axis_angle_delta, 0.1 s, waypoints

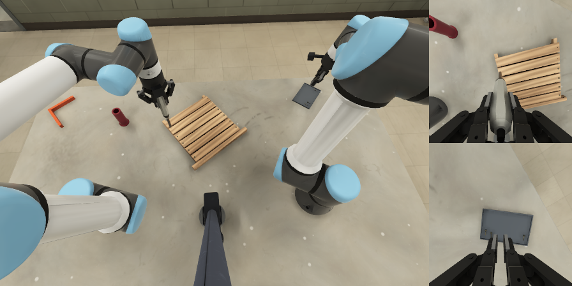R 573 -519 118, 2 13 -99, 84 -53 -5, 10. L 395 171 236, 0 -1 -100, 38 -93 1, 27. Camera -97 -3 844, 45 -2 -89, -5 -100 0

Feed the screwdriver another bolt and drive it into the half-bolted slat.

right position: 2.7 -6.2 -4.1; rotation: -0.70 0.17 -0.69 9.7
left position: 0.0 0.0 -0.2; rotation: -0.96 -0.18 0.22 0.5; gripper: 1.7
